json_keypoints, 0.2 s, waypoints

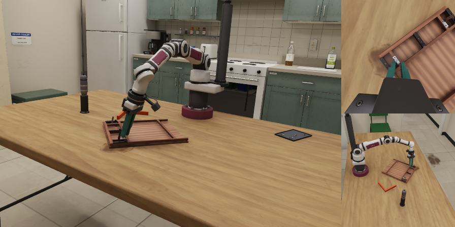R 566 -17 46, 4 -31 -95, -99 -16 1, 14. Camera 1334 661 406, -82 -51 -26, -54 84 5
{"arm": {"points": [561.6, 20.6, 159.5, 582.8, -14.1, 45.4, 549.2, -19.5, 45.8]}}

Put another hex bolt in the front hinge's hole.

{"arm": {"points": [560.9, 21.7, 170.5, 582.8, -13.0, 56.4, 549.2, -18.4, 56.7]}}
